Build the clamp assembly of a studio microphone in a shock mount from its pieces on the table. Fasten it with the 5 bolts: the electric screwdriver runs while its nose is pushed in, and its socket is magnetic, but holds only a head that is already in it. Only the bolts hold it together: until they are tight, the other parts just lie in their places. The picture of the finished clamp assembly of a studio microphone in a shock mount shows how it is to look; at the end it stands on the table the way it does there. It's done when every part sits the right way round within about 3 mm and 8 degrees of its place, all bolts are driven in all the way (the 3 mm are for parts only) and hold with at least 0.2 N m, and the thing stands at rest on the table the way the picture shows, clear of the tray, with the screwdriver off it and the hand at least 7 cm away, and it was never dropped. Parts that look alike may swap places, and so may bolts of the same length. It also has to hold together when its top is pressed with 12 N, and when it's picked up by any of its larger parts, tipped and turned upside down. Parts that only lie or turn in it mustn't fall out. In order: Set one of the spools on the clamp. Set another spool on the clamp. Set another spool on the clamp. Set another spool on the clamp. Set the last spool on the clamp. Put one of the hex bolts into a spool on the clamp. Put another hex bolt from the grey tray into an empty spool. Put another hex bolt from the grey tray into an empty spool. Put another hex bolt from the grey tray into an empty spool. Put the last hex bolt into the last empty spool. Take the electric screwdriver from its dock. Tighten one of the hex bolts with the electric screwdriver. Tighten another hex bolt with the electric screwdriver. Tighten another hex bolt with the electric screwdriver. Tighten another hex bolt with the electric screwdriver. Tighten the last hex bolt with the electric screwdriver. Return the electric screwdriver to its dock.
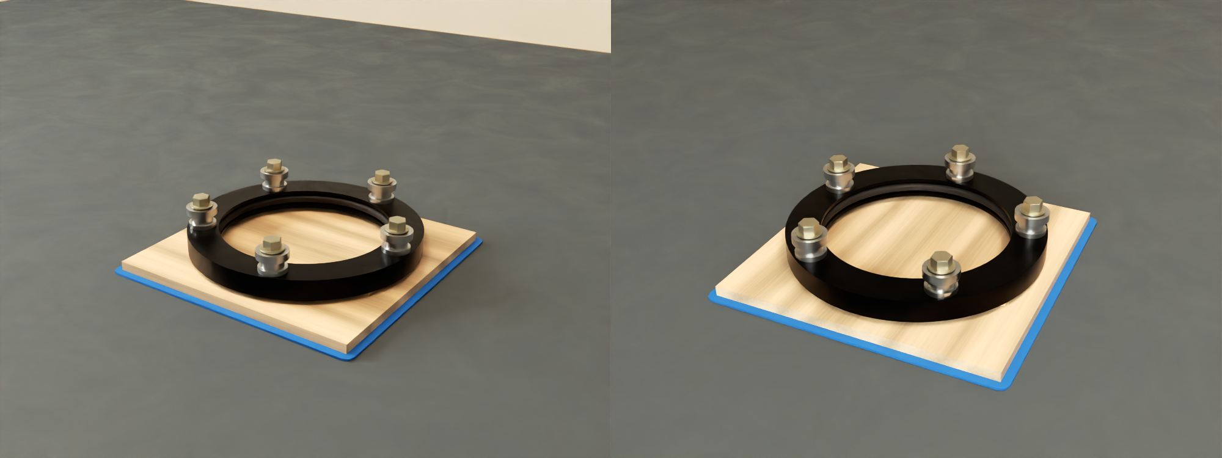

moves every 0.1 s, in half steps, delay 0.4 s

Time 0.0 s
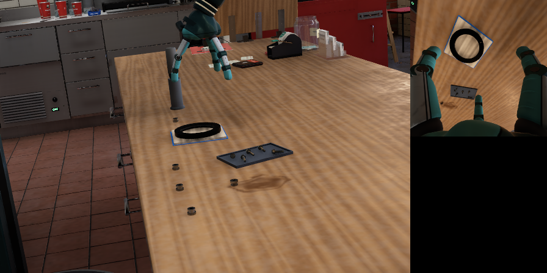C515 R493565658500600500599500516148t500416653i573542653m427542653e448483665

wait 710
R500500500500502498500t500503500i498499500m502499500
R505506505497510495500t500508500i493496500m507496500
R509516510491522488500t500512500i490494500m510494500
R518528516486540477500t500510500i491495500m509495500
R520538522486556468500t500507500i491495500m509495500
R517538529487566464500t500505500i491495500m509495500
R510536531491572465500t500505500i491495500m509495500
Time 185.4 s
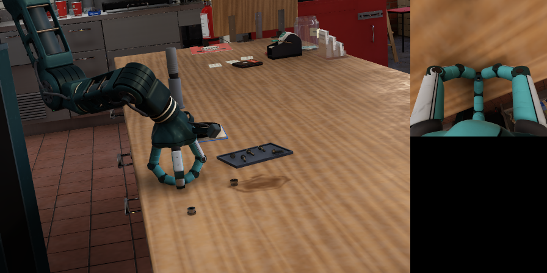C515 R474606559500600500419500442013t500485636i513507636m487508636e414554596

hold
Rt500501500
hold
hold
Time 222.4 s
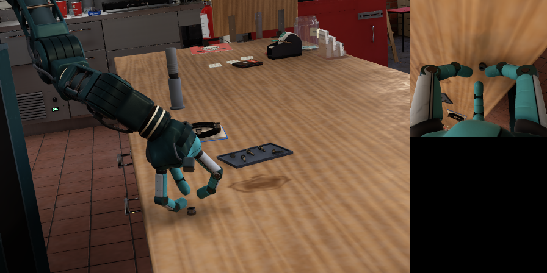C515 R481599519518596522403514520027t500478636i519511636m481511636e421534566

hold
hold
hold
hold
hold
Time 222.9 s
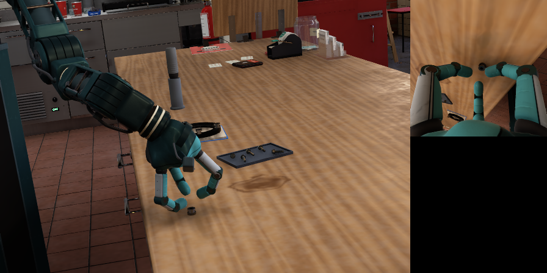C515 R481599519518596521403514520027t500478636i519511636m481511636e421534567

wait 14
R500502500
R500508500
R500512500
R502518500
R502522500
R500518500
R498512500t500504500i497498500m503498500
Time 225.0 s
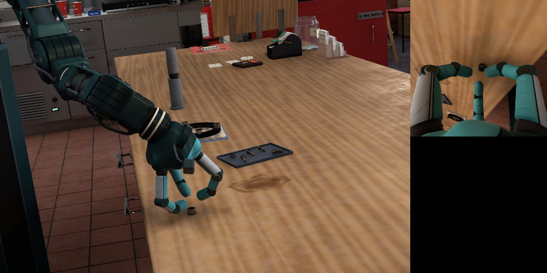C515 R481600519518596521403514520027t500478636i519511636m481511636e421534566

R500508500t500505500i496498500m504498500
R500506502t500505500i496498500m504498500
Rt500504500i496498500m504497500
Rt500503500i496498500m504497500
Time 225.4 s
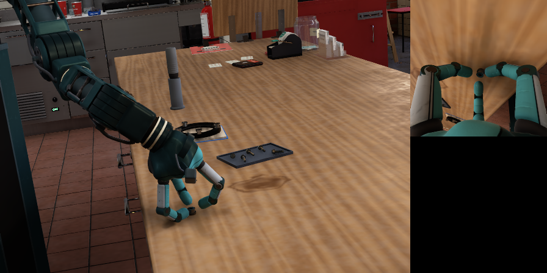C515 R481603519518596522403514520027t500478636i519511636m481511636e422533565

Rt500503500i496498500m504497500
R500504502t500504500i496498500m504497500
Rt500504500i501500500m500500499
Rt500499500i499500500m501499499
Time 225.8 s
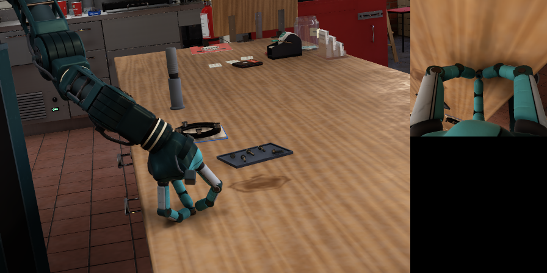C515 R481604519518596521403514520015t500485636i515508636m486508637e422532565

Rt500500499i498499499m503498498
hold
hold
Ri498499499
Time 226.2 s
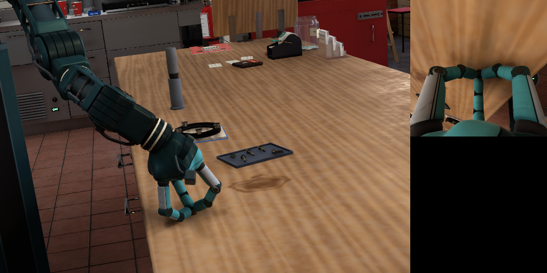C515 R481604519518596521403514520011t500488637i513508636m488507637e422532565

R501504504499500502500
R503500505485500514500
R504496509468500528500
R507496511459500535500m502499499
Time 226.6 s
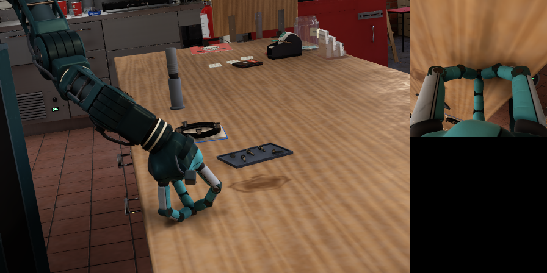C515 R481604519518596521403514520010t500487636i513507636m489506636e422532565

R506496509460500537500t500501499
R506498507460500537500
R508500506458500537500
R506504507458500537500
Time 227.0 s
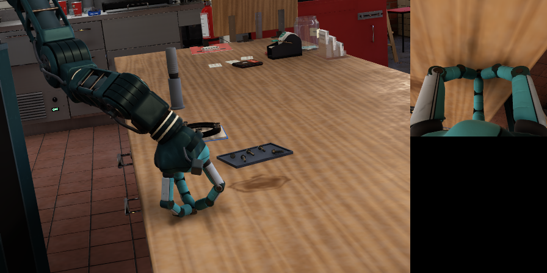C515 R482604519505600505402504518009t500487636i512507636m490506636e423537571

R506504507461500532500
R506506509476500520500
R506510509
R506512509
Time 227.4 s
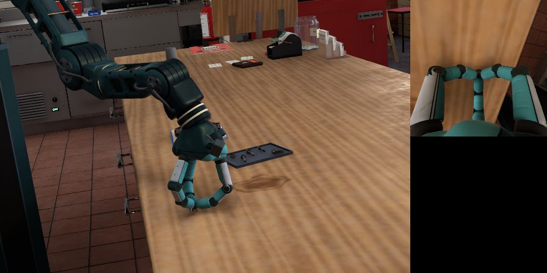C515 R482603520478594474404483521009t500487636i512507636m490506636e429541582

R507512511
R507512511i499499501m501500500
R506510507t500499500i502501502m499500500
R504508507t500498500i503501502m498501500
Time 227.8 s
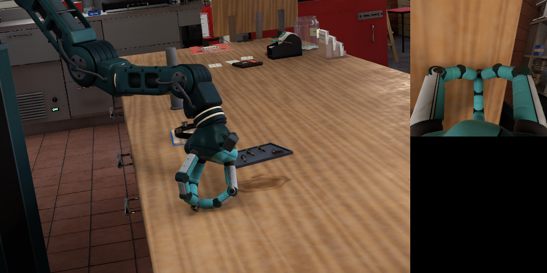C515 R483603521467586460406475524009t500488635i513507635m490506636e434541587

R502506508t500497500i502501501m497502500
R501504506t500497500i502501501m497502500
R501500504t500494501i505503501m493504501
R499496502507500496500t500494501i506504501m491505501
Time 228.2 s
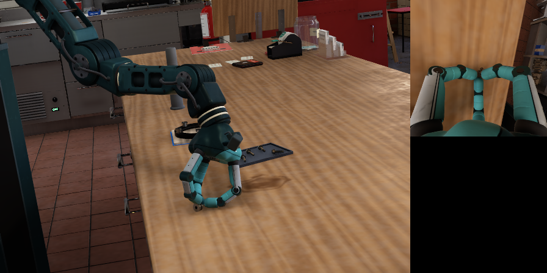C515 R485604523467586460406475524010t500487635i513508634m490506636e435541588

R498492499514500488500t500495501i504502501m491505501
R495488495525500477500i500500501m496502500
R492486492536500469500m499500500
R491486488539500466500m501499500
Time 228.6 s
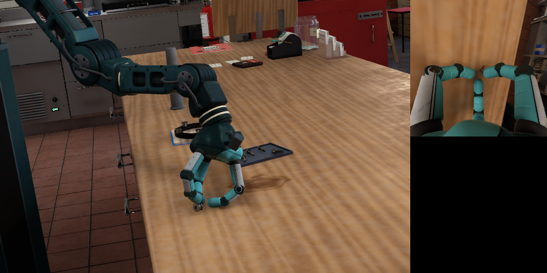C515 R486604524467586462406475524020t500482636i517510636m485508636e435541588

R491490488537500468500
R494492491529500474500
R497494495519500483500
R500498498508500492500
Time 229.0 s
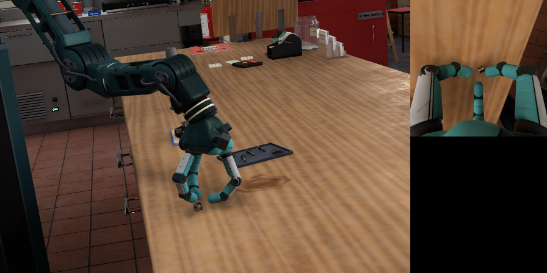C515 R485602523484597481403487520028t500478637i519511637m480512636e430542584

hold
hold
hold
hold
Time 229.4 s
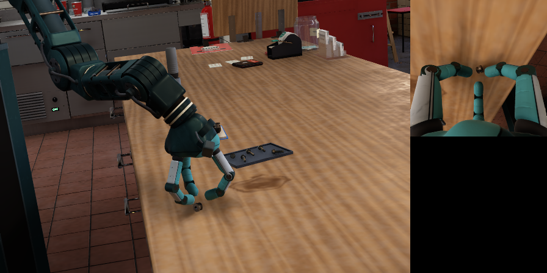C515 R484600522500600499402500518027t500478637i519511637m481511636e425540577

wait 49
R500506500
R502514501
R502520501
R500520502
R503512503
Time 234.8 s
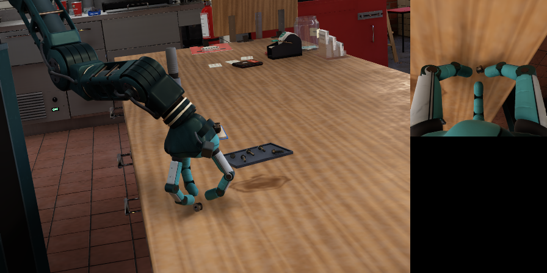C515 R484600522500600500402500518027t500478637i519511637m481511636e425540577

R505506505
R506498507
R508492508
R509490510
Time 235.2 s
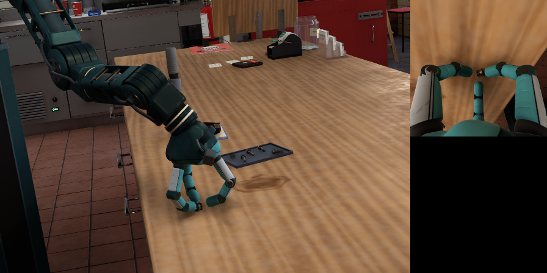C515 R484604522500600500402500518027t500478637i519511637m481511636e425540577

R511492512
R512494516
R512496514
R506496507
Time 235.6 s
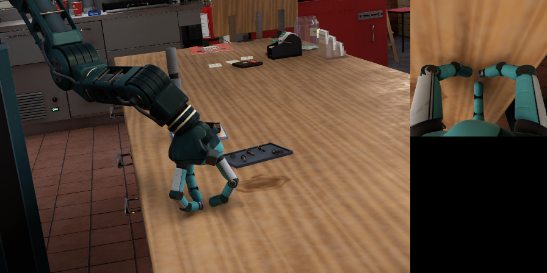C515 R486604524500600499402500518027t500478637i519511637m481511636e426540578

R499492496
R488494486
R483496480
R486498487
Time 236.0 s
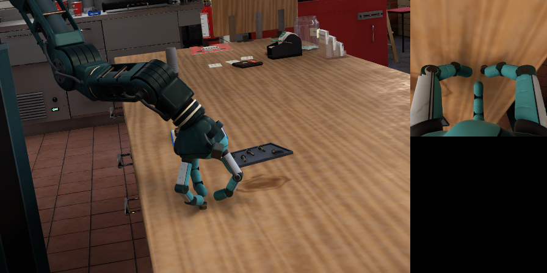C515 R488603527500600500402500518027t500478637i519511637m481511636e427541579

hold
R500500500
hold
hold
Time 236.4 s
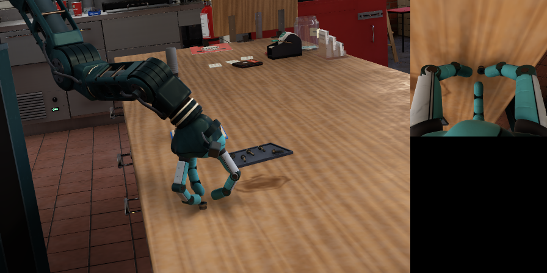C515 R486601524500600499402500518027t500478637i519511637m481511636e426541578

hold
hold
hold
hold
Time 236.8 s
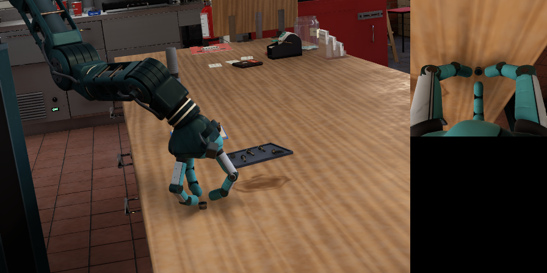C515 R486601524500600500402500518027t500478637i519511637m481511636e426540578

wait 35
R500498500500494500500
R500494500500482498500
R500494500498462499500
R500496500498442499500
R500498500495428497500
R500500500493422496500
R500500500491422496500
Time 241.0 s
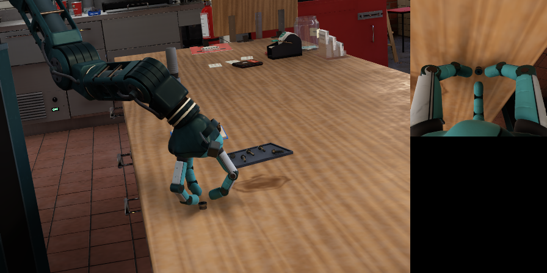C515 R486601524500600500401500514027t500478637i519511637m481511636e426540577

R500498500489420497500
R498498500485420498500
R498498500483422496500
R500498502481424497500
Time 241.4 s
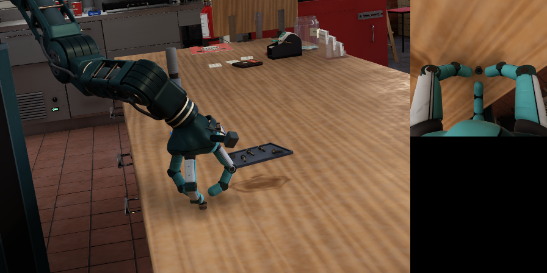C515 R486601524504600496408502462027t500478637i519511637m481511636e428535571

R500498500480422501500
R500500500481422505500
R500500502479424505500
R500500502479424507500
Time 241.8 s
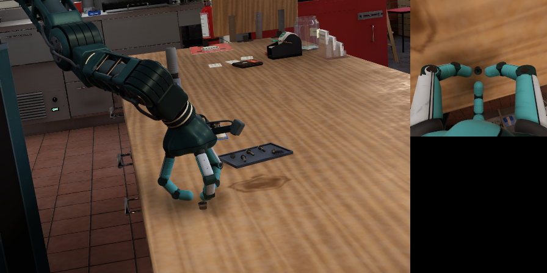C515 R486600523509599490440497420027t500478637i519511637m481511636e431528567

R498498500478424510500
R500496500480424511500
R499500502481424515500
R502500501481424517500
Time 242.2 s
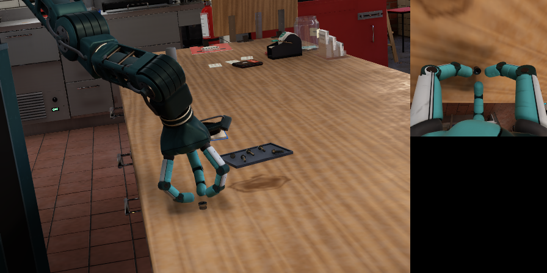C515 R486600523517597483495483402027t500478637i519511637m481511636e435524566

R500500502484424518500
R502498500486424520500
R500500500487424522500
R500498500489424521500
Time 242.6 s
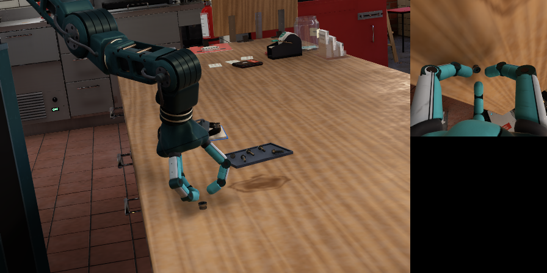C515 R486600523522595478557469424027t500478637i519511637m481511636e439524569

R500500502491424521500
R502498500493424520500
R502500500497424521500
R500500500499424521500
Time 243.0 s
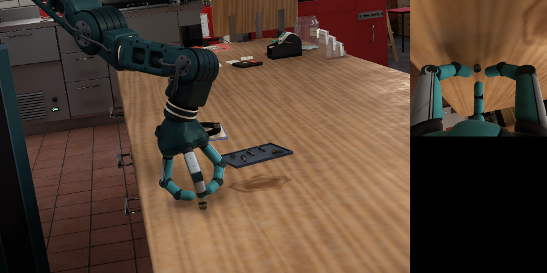C515 R486600523521596480593475473027t500478637i519511637m481511636e443523573

R500500500501422520500
R500500500502422518500
R502498500502422516500
R500500500503422514500
